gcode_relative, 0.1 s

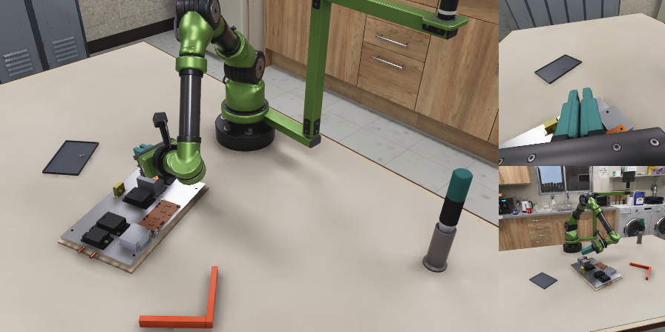R 347 34 119, -5 -94 -35, -100 3 7, 6. Camera 781 890 757, -54 -60 -59, -74 67 0

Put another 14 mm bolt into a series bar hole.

G91 G1 X-1.1 Y10.2 Z-3.4 A-3.5 B-0.7 C-1.2 S0.0
